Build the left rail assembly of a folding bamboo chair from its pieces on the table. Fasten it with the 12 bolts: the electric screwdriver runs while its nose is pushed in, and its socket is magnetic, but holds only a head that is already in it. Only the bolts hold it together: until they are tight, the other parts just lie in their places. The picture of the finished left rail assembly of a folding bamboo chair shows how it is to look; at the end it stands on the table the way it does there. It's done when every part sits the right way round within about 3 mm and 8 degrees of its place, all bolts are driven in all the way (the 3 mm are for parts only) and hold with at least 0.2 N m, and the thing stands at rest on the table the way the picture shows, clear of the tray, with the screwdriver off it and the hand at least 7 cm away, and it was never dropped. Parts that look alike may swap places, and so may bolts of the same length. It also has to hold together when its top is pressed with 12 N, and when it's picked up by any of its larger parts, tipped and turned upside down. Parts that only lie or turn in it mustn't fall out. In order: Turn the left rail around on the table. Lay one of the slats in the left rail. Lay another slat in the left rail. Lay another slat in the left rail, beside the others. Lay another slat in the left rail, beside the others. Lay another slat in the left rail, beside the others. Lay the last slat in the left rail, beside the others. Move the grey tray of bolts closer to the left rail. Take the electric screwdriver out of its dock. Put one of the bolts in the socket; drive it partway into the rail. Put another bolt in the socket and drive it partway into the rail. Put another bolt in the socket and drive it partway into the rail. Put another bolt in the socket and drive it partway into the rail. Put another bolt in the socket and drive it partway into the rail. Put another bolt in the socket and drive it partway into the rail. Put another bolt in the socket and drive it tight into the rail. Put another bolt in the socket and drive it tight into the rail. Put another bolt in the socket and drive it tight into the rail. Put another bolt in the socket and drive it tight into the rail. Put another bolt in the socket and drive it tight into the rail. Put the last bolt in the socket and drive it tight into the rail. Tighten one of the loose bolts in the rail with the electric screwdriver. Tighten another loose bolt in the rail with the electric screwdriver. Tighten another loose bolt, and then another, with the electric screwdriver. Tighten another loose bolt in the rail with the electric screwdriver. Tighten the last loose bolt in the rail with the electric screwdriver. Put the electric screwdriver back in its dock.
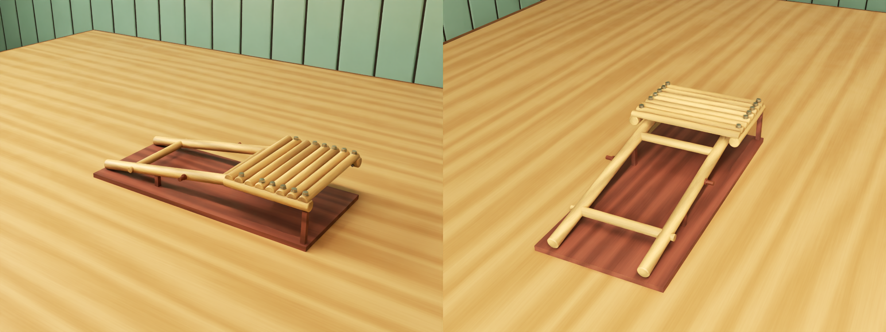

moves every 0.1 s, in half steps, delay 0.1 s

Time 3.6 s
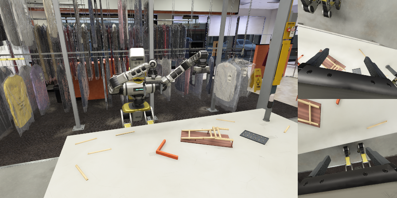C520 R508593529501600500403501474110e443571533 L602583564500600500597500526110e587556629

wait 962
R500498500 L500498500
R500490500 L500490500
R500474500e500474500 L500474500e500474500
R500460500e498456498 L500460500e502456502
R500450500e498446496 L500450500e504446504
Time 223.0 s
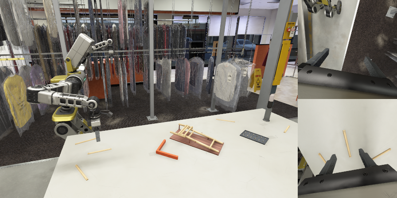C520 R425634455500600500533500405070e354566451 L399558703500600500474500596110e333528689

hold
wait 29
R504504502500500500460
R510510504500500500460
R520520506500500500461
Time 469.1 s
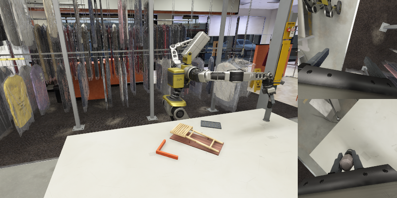C520 R740619546536593489468501405028e653563528 L639558766500600500474500596110e573527752

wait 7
R500496500
R500488500
R502474500
R500460500
R500446500
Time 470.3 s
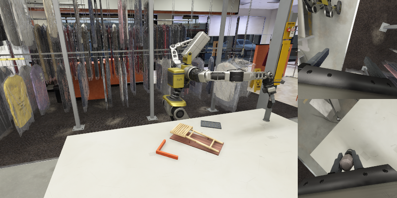C520 R740616546536593489468501405028e652562529 L639558766500600500474500596110e573527752

R498436498
R498428502
R498424504
R500422502
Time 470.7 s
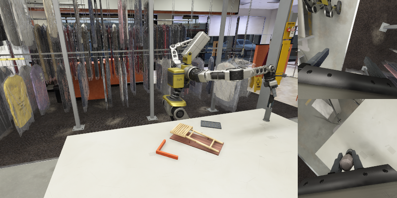C520 R740604546536593489468501405028e652560529 L639558766500600500474500596110e573527752

R500426498e504470512
R498434498
R498446500
R500462502
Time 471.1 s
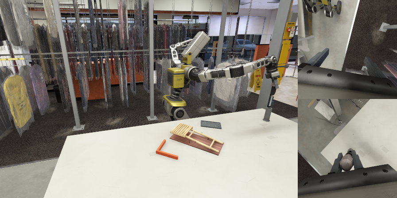C520 R740586546536593489468501405028e653553532 L639558766500600500474500596110e573527752

R500476502
hold
hold
hold
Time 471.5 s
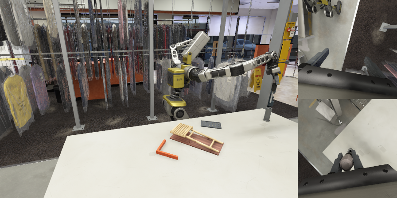C520 R740582546536593489468501405028e654552533 L639558766500600500474500596110e573527752

hold
hold
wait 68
B494500500
B482500500
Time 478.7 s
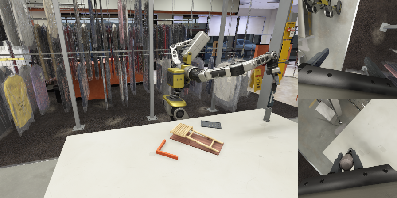C520 R740582546536593489468501405028e654552532 L639558766499600500474500596110e573527752

B468500500
R494494498 B456500499
B448500499
R498496498 B443500499
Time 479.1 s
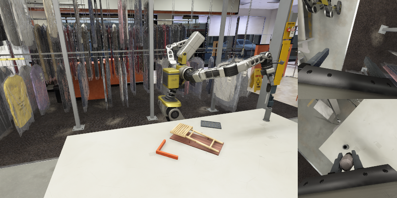C520 R725582542536593489468501405028e642552529 L625558762499600500474500597110e561527749

B442500500
B445500500
R500498502 B451500499
R500500500 B461500499
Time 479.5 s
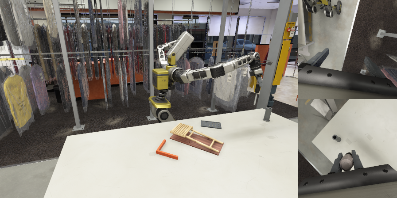C520 R697582534536593489468501405028e611552521 L598557754500600500474500597110e531527741

B474500500
R504500502 B488500500
R504500502 L506502502 B498500498
R500502496498502500500 L510502498 B501500493
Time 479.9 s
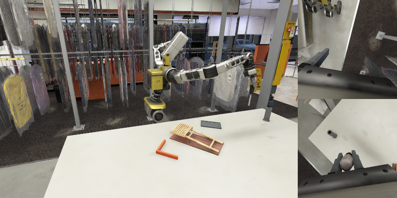C520 R690582532536593489468501405028e604552519 L591557752500600500474500597110e524527739

R490500484500504500500 L514500492500504500500 B501500486
R482498474500504500500 L518498488500506500500 B500500479
R480498470500504500500 L522500488500506500500 B499500472
R478498470500506500500 L524500486500506500500 B499500466
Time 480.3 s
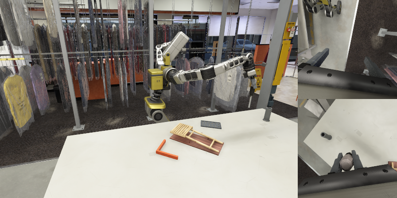C520 R681582518535593485459500409028e595554512 L603558746499600500484500599110e535525738

R476498470500506500500 L524500484500506500500 B499500460
R478498474500506500500 L522500486500504500500 B500500455
R478498476500506500500 L520500486500504500500 B500500450
R478498478500504500500 L518500484500506498500 B500500444
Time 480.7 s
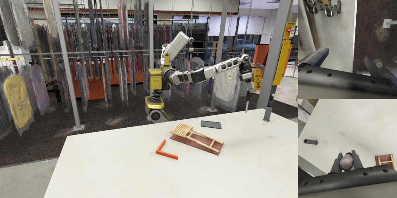C520 R660582492531592479443500418028e574556502 L624558732499600500501500600110e555523734

R478498480502504500500 L516500484500506498500 B500500439
R476498480502506500500 L516498484500504500500 B500500435
R478498484 L514500484500504500500 B500500431
R480498488498504502500 L510500486 B500500428
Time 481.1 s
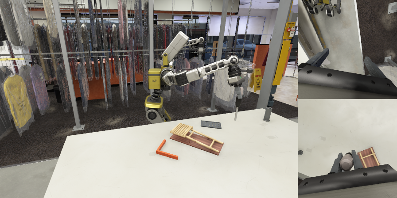C520 R625582466526593473425501434028e545558495 L647558706500600500525500597110e580522724

R480498490 L508500488500502500500 B500500425
R482498494500502500500 L508500488500504500500 B500500422
R484500494 L506500488 B500500420
R486498496500504500500 L502500490 B500500419
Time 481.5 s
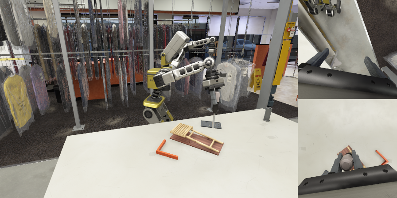C520 R580582447517593467411500455028e511559495 L664557673500600501549500587110e604522707

R490498498 L502500494500502500500 B500500418
R494498500 L502500496 B500500417
R496498500 B500500418
B500500419
